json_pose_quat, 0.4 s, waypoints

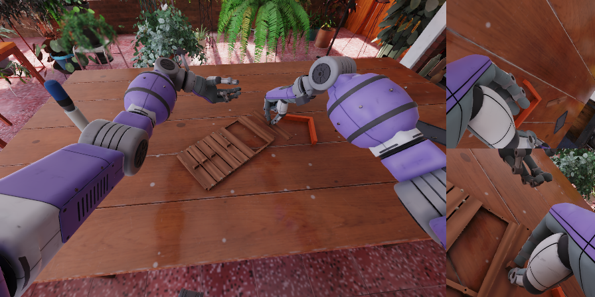R 650 -39 91, 0 0 -100, 63 78 0, 0, tips 16 38 123, 16 56 125, 7 45 63, -10 43 56. L 705 94 159, 8 -98 17, -40 13 91, 30, tips 15 -24 124, 24 -69 125, 6 -69 125, -10 -40 66. Base. Head 13 50. Camera 181 17 474, 63 14 -77, 22 -97 0
{"right": {"position": [0.650, -0.039, 0.091], "rotation": [0.000, -0.335, -0.942, -0.001], "gripper": 0.000, "thumb": [0.016, 0.038, 0.123], "index": [0.016, 0.056, 0.125], "middle": [0.007, 0.045, 0.063], "ring": [-0.010, 0.043, 0.056]}, "left": {"position": [0.705, 0.094, 0.159], "rotation": [0.744, 0.635, -0.103, 0.181], "gripper": 0.030, "thumb": [0.015, -0.024, 0.124], "index": [0.024, -0.069, 0.125], "middle": [0.006, -0.069, 0.125], "ring": [-0.010, -0.040, 0.066]}, "base": [0.000, 0.000, 0.000], "head": [0.225, 0.874]}

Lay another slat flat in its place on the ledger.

{"right": {"thumb": [0.018, 0.047, 0.120], "index": [0.017, 0.047, 0.122], "middle": [0.006, 0.045, 0.063], "ring": [-0.010, 0.042, 0.056]}, "base": [-0.010, 0.033, 0.032], "head": [0.223, 0.874]}
